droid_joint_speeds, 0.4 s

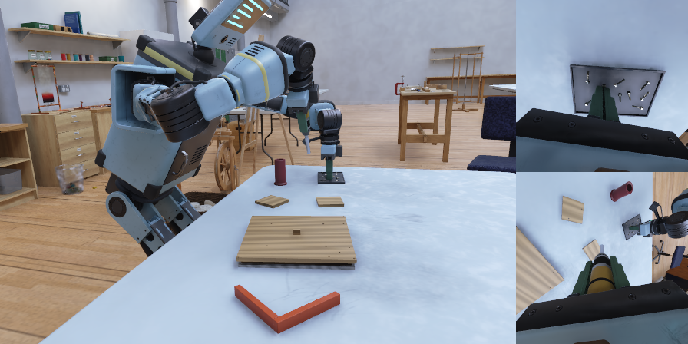R joints 113 51 -63 105 -71 86 -124, 498 -177 254, 0 53 -85, 2 85 53, 30. L joints 102 36 -84 98 75 -87 61, 521 172 15, 1 0 -100, 1 100 0, 2. Torso joints 360. Base. Camera 695 -1212 385, -30 92 -24, 95 30 -4

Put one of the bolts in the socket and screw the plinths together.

[0.00, 0.00, 0.00, 0.00, 0.00, 0.00, 0.00, 1.00, 0.04, 0.00, 0.06, 0.03, 0.08, -0.06, 0.08, 1.00, 0.000, 0.000, 0.000, 0.000]
